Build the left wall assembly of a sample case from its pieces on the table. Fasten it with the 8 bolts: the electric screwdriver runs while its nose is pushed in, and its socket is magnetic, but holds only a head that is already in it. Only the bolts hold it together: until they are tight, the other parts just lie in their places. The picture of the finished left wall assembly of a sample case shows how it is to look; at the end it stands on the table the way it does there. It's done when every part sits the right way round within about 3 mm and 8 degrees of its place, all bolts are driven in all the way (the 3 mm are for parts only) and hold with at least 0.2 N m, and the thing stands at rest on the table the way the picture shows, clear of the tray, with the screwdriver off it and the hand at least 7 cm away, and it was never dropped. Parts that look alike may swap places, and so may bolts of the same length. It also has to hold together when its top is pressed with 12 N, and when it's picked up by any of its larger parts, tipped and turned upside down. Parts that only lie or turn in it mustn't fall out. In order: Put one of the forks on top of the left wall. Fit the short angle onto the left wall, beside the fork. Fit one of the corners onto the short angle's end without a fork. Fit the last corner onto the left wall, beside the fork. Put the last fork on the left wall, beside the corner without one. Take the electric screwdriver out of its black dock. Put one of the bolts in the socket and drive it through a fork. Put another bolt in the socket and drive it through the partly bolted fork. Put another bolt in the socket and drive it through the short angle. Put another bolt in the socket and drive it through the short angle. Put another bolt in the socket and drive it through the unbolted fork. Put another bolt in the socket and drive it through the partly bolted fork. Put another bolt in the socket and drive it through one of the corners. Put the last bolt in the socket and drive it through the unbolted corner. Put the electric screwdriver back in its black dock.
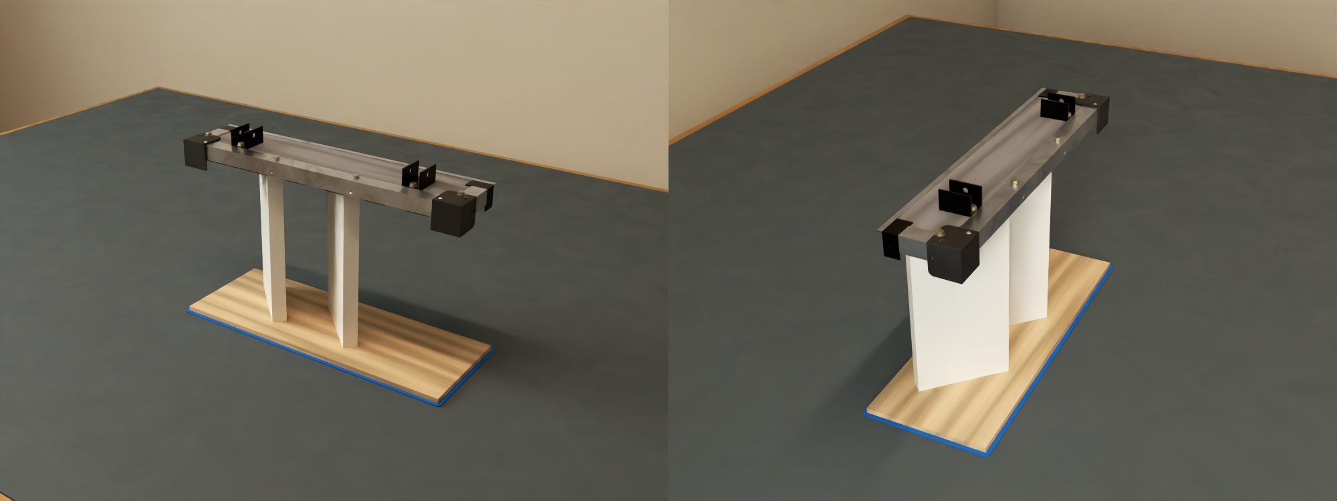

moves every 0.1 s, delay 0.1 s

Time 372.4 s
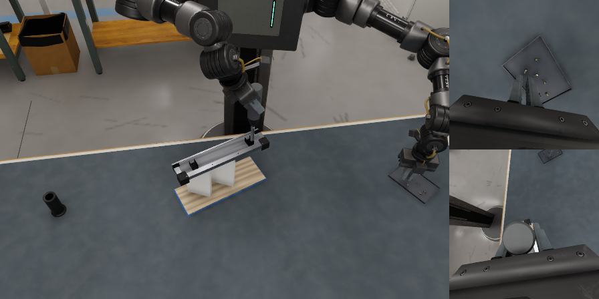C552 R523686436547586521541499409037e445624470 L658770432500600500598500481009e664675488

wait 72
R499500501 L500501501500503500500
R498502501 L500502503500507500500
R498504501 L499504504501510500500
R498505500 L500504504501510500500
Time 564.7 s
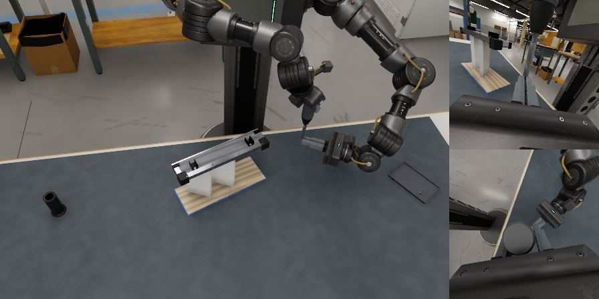C552 R567702453541585533563499423037e485639468 L566741452407502536536500593001e652699483

hold
L499501501
L497507502501500501500
L496513503
L495516503501500501500
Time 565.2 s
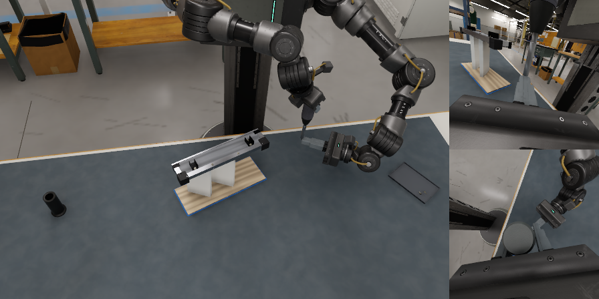C552 R567703454540585533563500422037e485639468 L565742452407501536536500593000e652699483

L496513502
L498507501
hold
hold
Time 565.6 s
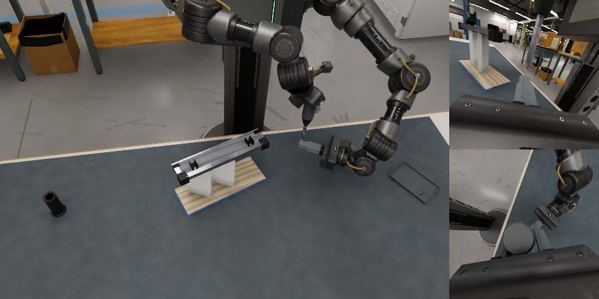C552 R567703453541585532563499422037e485639468 L564747453407500536536500593000e649702482

hold
hold
hold
hold
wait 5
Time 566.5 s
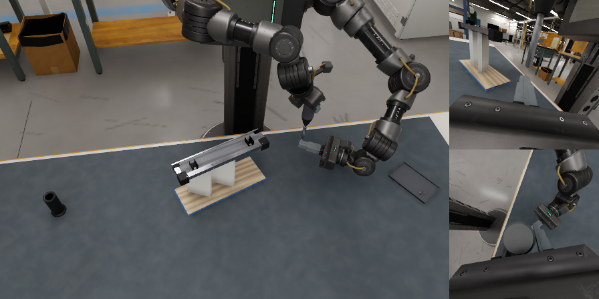C552 R567703453541585532563499422037e485639468 L564747453407500536536500593000e649702482

hold
hold
hold
hold
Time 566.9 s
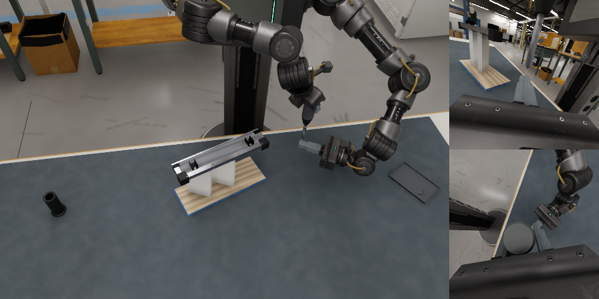C552 R567703453541585532563499422037e485639468 L564747453407500536536500593000e649702482

hold
hold
hold
hold
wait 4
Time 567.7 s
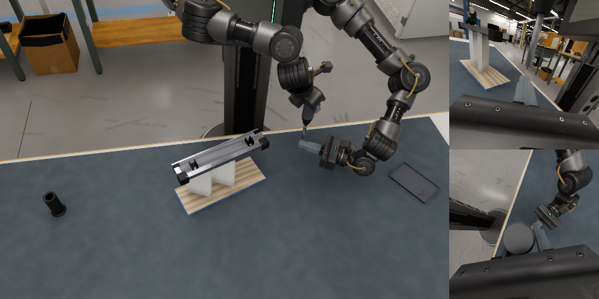C552 R567703453541585532563499422037e485639468 L564747453407500536536500593000e649702482

hold
hold
hold
hold
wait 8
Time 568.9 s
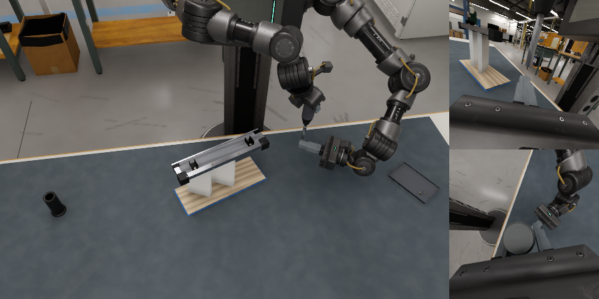C552 R567703453541585532563499422037e485639468 L564747453407500536536500593000e649702482

hold
hold
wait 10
R497498500 L502500499
R490494497501500499500 L511500496
